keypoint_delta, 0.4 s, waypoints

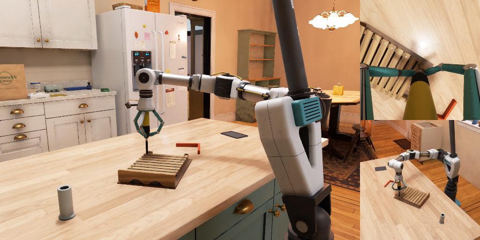R -158 349 1236, -2 100 0, 21 0 98, 19, tips 0 -16 166, 15 8 166, -13 7 166. Base. Camera 446, 0 20 98, 100 1 0

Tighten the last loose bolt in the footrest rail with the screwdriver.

R500505500503500514497500485t500521485i476492484m523480479 B500500500
